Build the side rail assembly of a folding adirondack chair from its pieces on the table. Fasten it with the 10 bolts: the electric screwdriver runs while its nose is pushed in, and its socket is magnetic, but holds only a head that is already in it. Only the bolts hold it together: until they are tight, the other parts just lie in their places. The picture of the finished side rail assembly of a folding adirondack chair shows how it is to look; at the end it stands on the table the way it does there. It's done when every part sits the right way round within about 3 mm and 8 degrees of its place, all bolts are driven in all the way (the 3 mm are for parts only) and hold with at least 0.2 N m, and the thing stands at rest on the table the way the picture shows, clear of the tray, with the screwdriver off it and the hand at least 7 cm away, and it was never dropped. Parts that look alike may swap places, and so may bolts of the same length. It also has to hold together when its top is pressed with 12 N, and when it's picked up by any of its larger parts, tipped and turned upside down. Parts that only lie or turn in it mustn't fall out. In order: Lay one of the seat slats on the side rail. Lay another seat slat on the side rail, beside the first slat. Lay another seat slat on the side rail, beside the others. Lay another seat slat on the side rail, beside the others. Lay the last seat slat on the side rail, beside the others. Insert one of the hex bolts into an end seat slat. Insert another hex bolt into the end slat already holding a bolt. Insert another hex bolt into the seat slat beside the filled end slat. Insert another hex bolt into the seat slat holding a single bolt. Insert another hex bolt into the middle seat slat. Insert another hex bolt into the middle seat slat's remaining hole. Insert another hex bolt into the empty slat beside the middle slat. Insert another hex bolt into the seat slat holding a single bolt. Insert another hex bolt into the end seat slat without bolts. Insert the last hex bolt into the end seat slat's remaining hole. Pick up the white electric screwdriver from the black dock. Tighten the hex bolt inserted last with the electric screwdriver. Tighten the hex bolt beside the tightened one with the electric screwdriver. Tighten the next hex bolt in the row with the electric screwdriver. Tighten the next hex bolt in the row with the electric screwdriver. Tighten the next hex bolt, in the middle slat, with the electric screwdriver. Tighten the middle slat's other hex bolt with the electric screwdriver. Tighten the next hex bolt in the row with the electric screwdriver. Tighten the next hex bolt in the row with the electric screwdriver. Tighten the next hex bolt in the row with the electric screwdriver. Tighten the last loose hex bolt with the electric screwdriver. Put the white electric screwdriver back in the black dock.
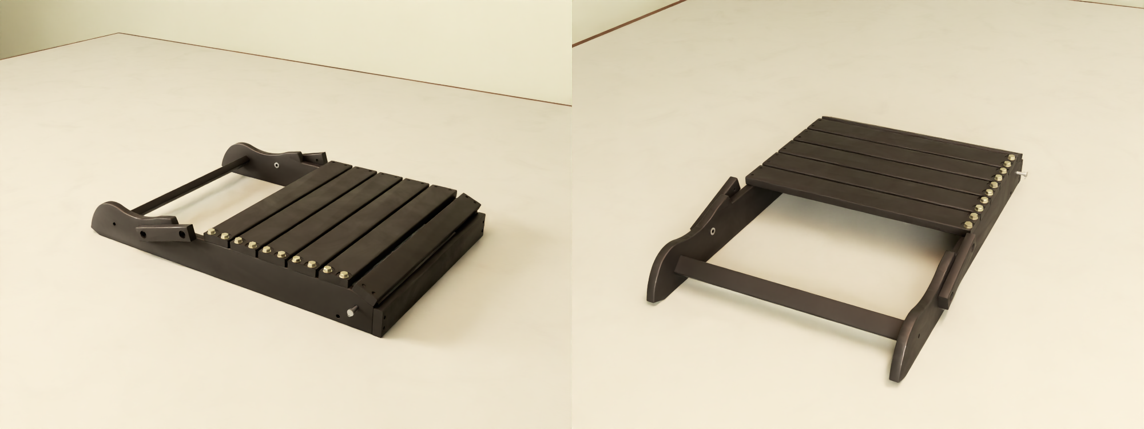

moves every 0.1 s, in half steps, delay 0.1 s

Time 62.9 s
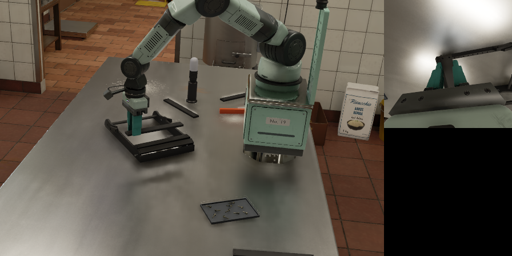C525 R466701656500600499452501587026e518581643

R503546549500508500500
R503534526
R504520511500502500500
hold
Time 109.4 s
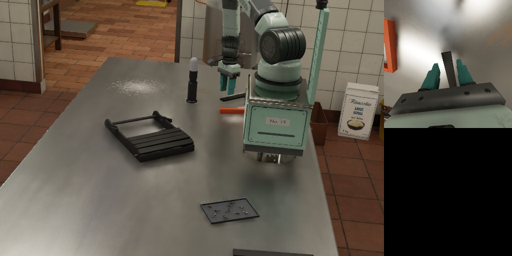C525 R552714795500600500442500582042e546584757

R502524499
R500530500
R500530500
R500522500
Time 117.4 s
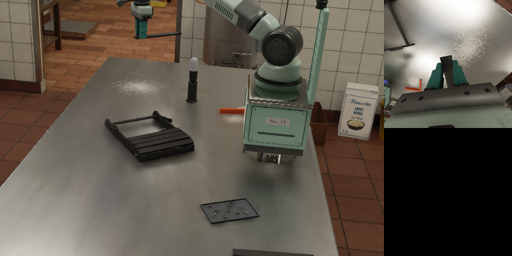C525 R457656782500600500449500586026e512586723

R439504408
R445506407498502501500
R450508409498502501500e478506446
R458510409
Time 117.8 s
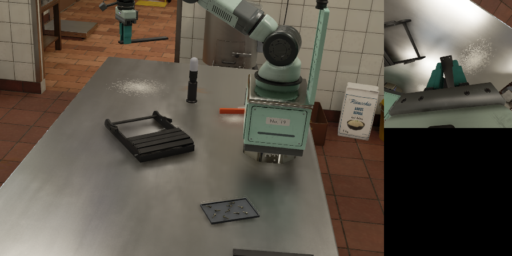C525 R444657764500600500451500587026e507587713

R463512406500502500500
R469516400500504500500
R473520396
R478522395500502500500
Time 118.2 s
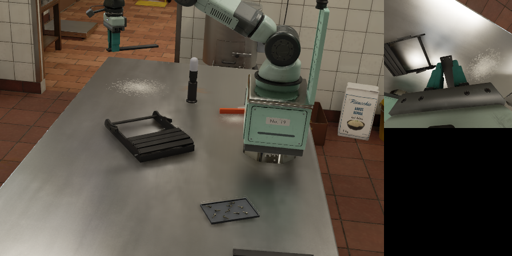C525 R435660741500600499453500588026e503587698

R482524395
R491530395500502500500
R498534395
R504542397500502500500
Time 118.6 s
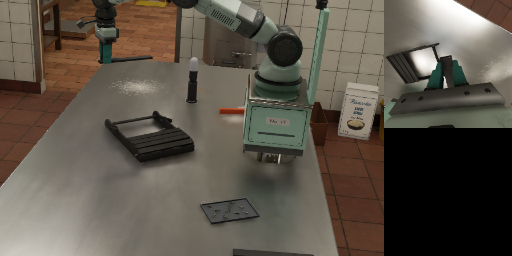C525 R432666719500600499454500589026e503586684

R509546403
R518550410499504498500
R526552412
R535560420500502500500
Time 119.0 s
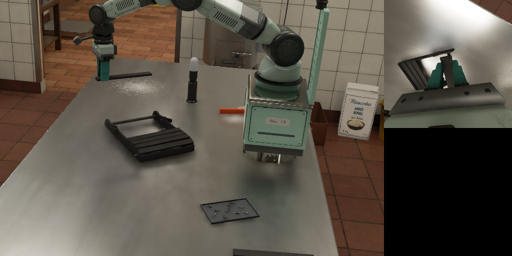C525 R433675702500600499456501590026e504586675

R540564429
R545570442500502500500
R554578449
R560582459
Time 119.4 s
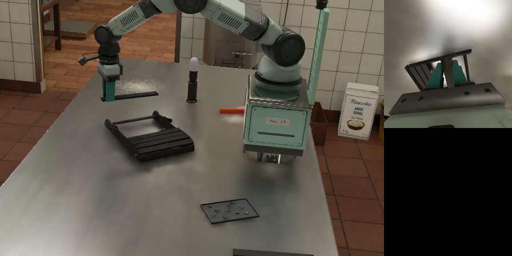C525 R441688686500600499457501590026e506585665

R560580468
R556572482
R553564488
R538544494
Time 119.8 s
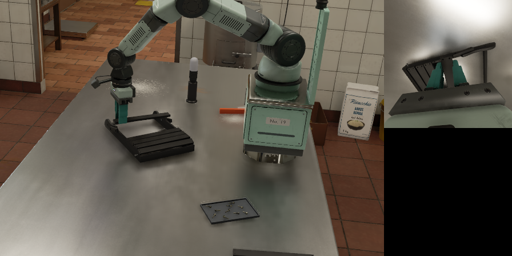C525 R453704680500600499457501590026e507587660

R524526498
hold
R503502501
R500500500502502499500
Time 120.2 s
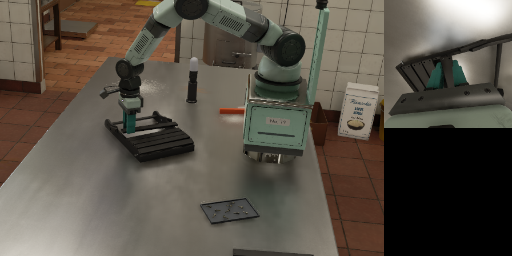C525 R459711679500600499457501590026e506588660

hold
hold
hold
hold
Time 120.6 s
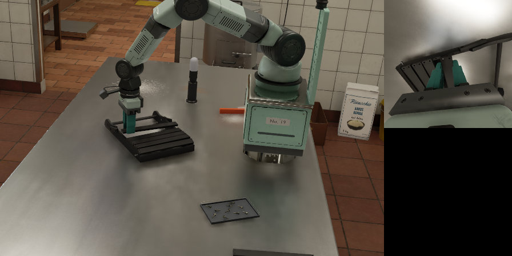C525 R459711679500600500458500591026e506589660

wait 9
R501502502
R501506502
R501510502
R500512500
R501510502
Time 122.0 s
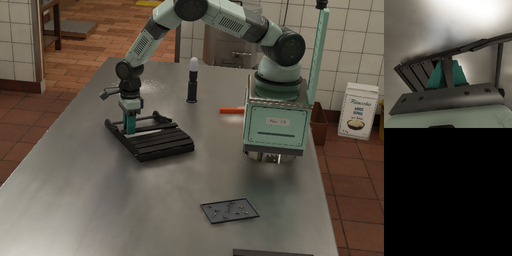C525 R459712679500600500458500591026e506589660

R501508502
R500506500
R499506498
hold
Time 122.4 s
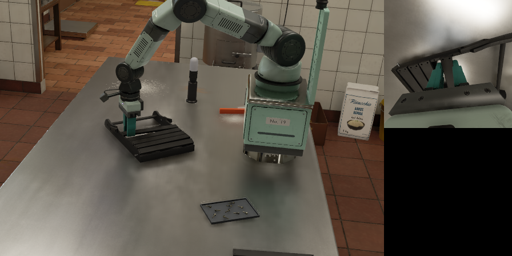C525 R459714679500600500458500591026e505591660

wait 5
R502502499498500501514
R502502499498500501505
hold
hold
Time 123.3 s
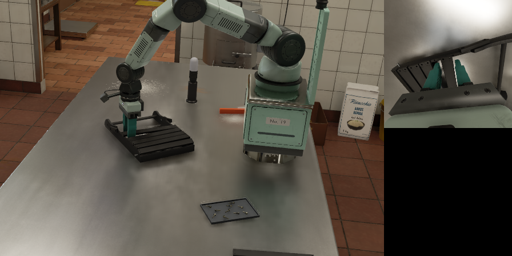C525 R459715679500600499458500591040e505591661

hold
hold
R498498501499500498492
R500498500496500498500
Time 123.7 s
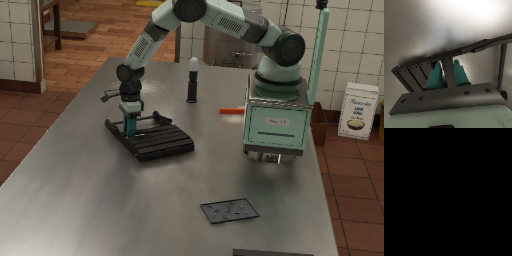C525 R459715679500600499458501591031e505591661

R500498500493500495492
R502496499484500493500
R502494499478498489505
R500492500475498489500
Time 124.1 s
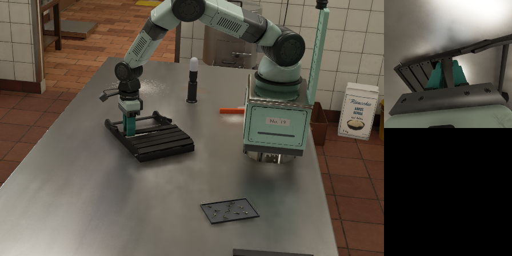C525 R459714679504600491458510590026e503591667

R502494499475496489500
R503496498481496490500
R504498495486496492500
R504498491493494495500
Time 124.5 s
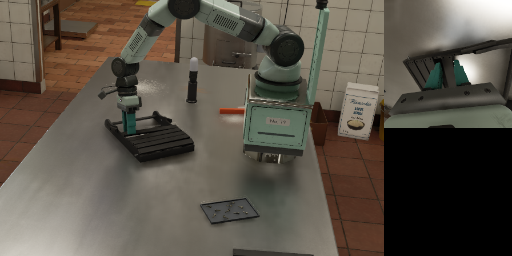C525 R460713678511596476457526586031e501593675

R507500489496492498500
R506502487497492499500
R507502489500494500500
R505500493500494500500
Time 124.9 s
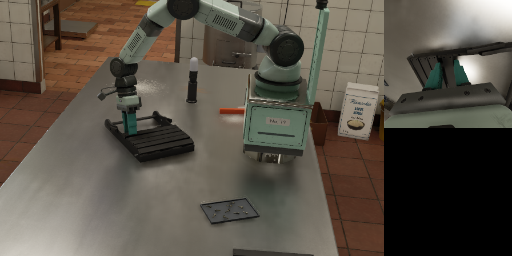C525 R461713676514596474453530583031e501593675

R503500494500494500500
R502500496
hold
hold
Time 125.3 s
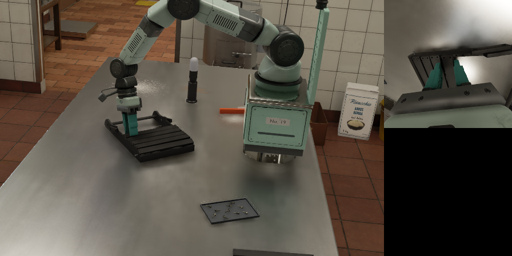C525 R462713675515596475450530582031e501593674

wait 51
R500498500
R498492501500498500500
R497480495500496500500
R497466486501494502500
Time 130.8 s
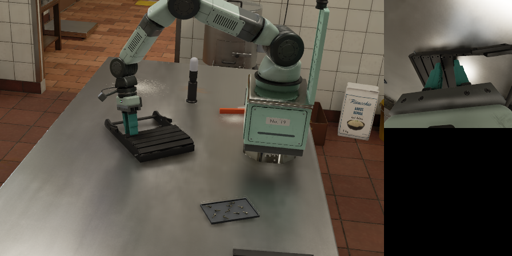C525 R462712675515596475450530581031e501592674

R499454466501488502500
R502450446503480501500
R502456423503470501500
R503468408504464502512
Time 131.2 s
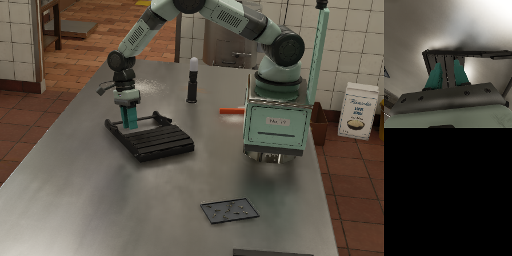C525 R461701665517596479439528574031e506585667

R506474398504462502500
R509478394502462503500
R511482397502462503500
R513484394502460503500
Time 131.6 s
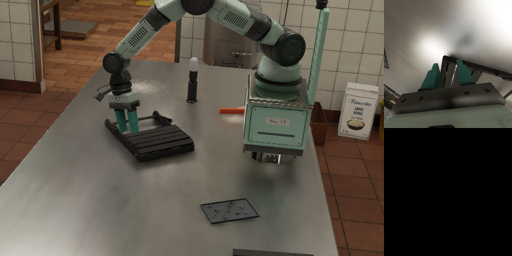C525 R463697646520597485422525557043e509584657

R521486399502462503500
R530488403502462503500
R534492405502462503500
R538494400500462504500
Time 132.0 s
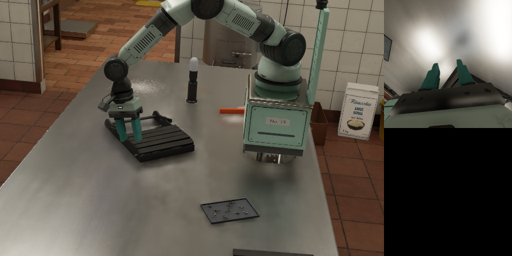C525 R467694625521598493408522534043e515585645

R540498404500462504500
R548500402500462504500
R548502411500464504500
R552500409500462504500
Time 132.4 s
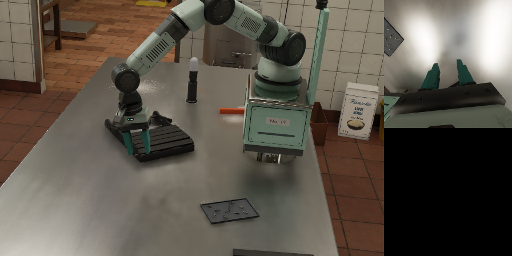C525 R476694604519598498402519507043e522586634

R551500411500464504500
R555502411500464504500
R563500412498464504500
R567500416498464504500
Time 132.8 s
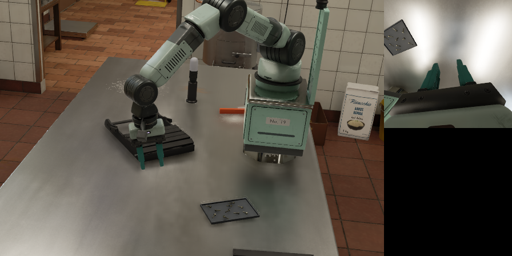C525 R487694586515599503403516481043e530588625

R571498418498464504500
R572502425498464504500
R579502428498464504500
R578506435498464504500
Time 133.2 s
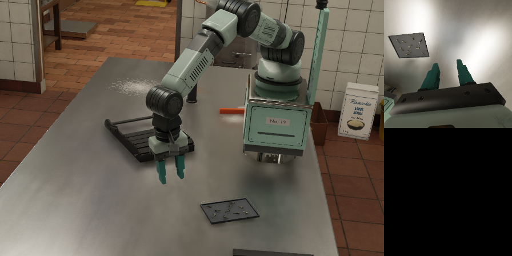C525 R502694569512599505411513456043e538589617

R583510435498464504500
R583514435498466504500
R587514435498466504500
R591512437498466504500
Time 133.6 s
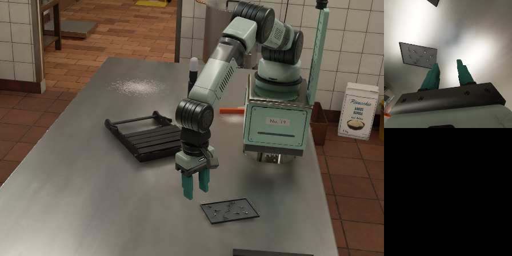C525 R521697554507600506427509433043e551593608

R595508437497464502500
R595508441497466502500
R597510448497466502500
R601516454497466502500
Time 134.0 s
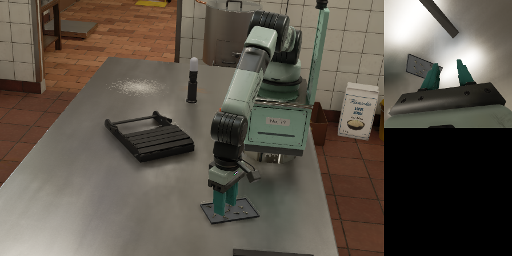C525 R541698541504600505446506416043e562596603

R597520464497466502500
R598520470497466502500
R600520473496466500500
R601522475496468500500
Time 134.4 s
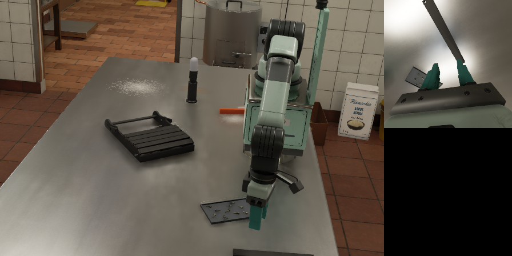C525 R559702535501600504465504406043e570599600

R597528477496470500500
R592534480496470500500
R581540481496474500500
R567538485498478501500
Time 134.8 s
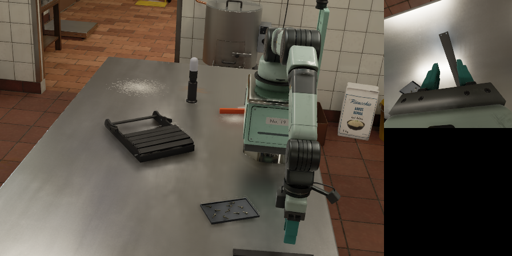C525 R579708530501600501487501401043e580604598

R543532491498486501500
R526522497
R509510500499498498500
hold
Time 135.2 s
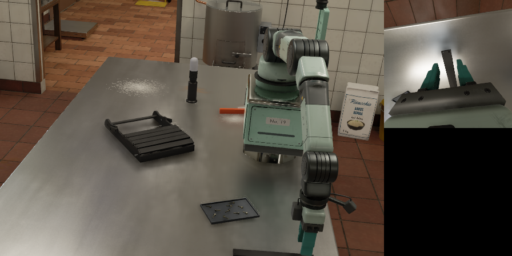C525 R587714528500600500495500400043e586610596

hold
hold
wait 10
R499506498
R499512498
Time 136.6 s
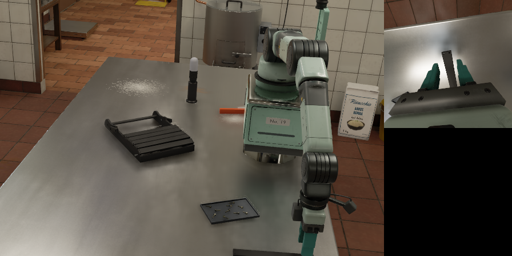C525 R587714528501600500496500400043e586610596

R499522498
R502528499
R500530500
R500526500
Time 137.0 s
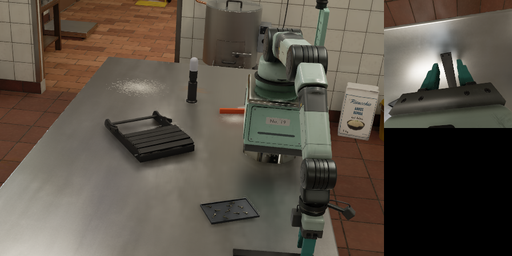C525 R587720528501600500496500400043e586615595

R497518499
R498512501
R498504501
hold
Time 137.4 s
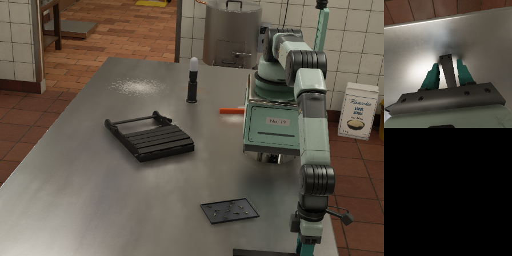C525 R587723528501600500496500400043e585617595

R500500500500500500492
hold
hold
R500500500500500500492
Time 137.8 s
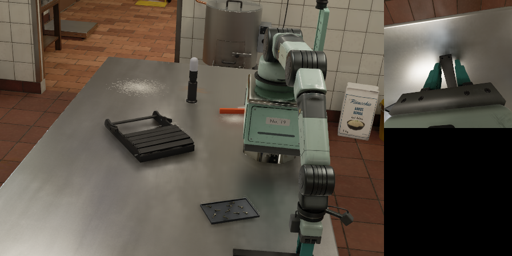C525 R587723528501600500496500400035e585617595

hold
R500500500500500500492
hold
R500500500500500500492
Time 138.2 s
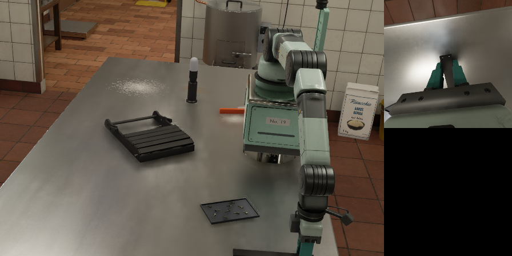C525 R587723528501600500496500400026e585617595

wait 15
R498498501
R494490501500502500500
R481480504500506500500
R461468508501512502500
R441460513501518502500
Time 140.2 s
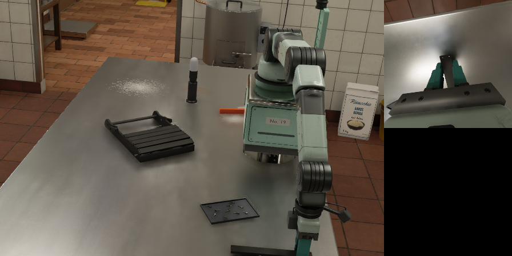C525 R584720529501600500493500400026e584615595

R423454514500524500500
R405454515500528500500
R399460520500530500500
R397468526500532500500
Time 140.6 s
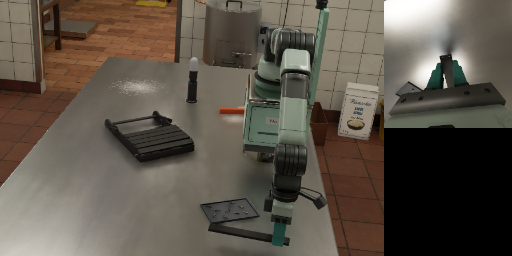C525 R567711532500600500475500403026e577606597

R396474531501534502500
R399480532501534502500
R402484535500534500500
R404486538500532500500
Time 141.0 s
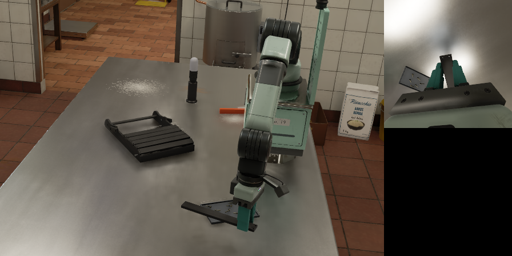C525 R544706540500600500450500414026e564598602

R408486541500532500500
R408486545500534500500
R405486551500536500500
R405488556501534502500
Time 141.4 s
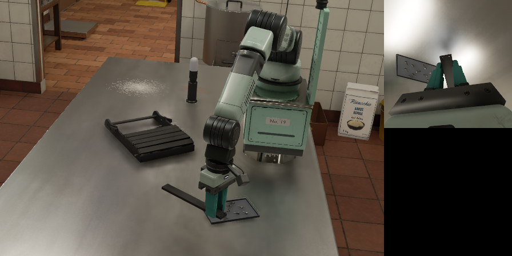C525 R527703548500600500433500426026e557595605

R413488558501534502500
R414490563500534500500
R417490561500534500500
R414488563500534500500
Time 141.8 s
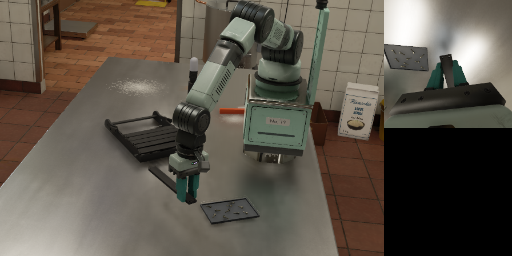C525 R508701560500600499417500445026e548591610

R417490572502536499500
R417490581500536500500
R423492583500536500500
R428494584500534500500
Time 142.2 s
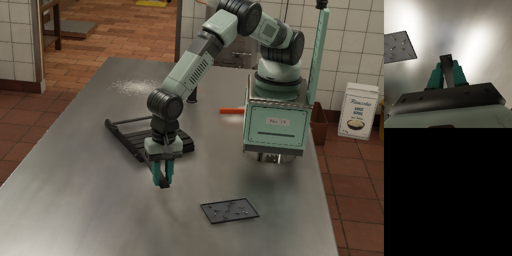C525 R489698578500600499404500472026e537587619

R435500585500534500500
R438500586501536502500
R442496588503538501500
R446494591500536500500
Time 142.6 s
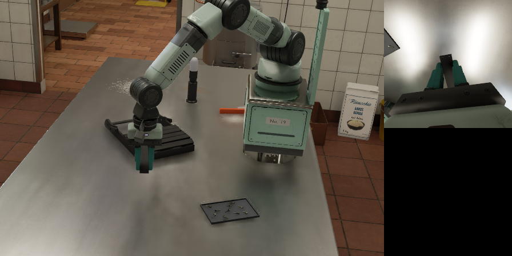C525 R478698594500600499400500494026e531586624

R446496595500536500500
R449498596500538500500
R453498591500538500500
R454500597500538500500
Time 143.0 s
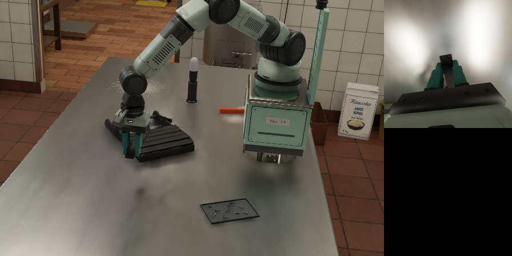C525 R466698616500600499403500524026e523584634

R460502601502536499500
R469502603500538500500
R475502602501538502500
R476504608500538500500
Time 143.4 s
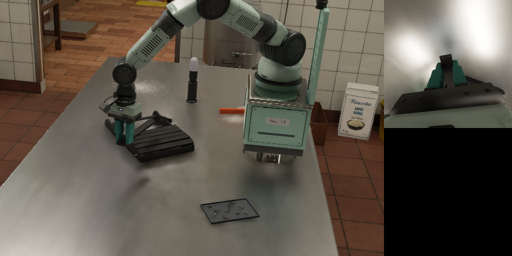C525 R460698635500600499412500547026e519583640

R480504610502538499500
R484506617502540499500
R490510612500538500500
R493516610500538500500
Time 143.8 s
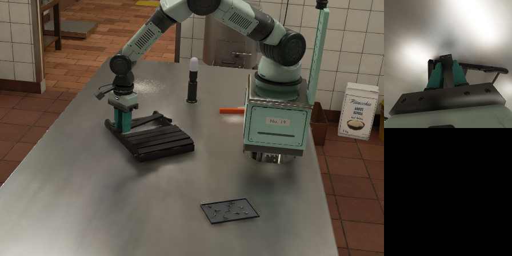C525 R456699657500600500428500569026e514582650

R498526602500538500500
R503536595500536500500
R508540583500530500500
R508538567501524502500
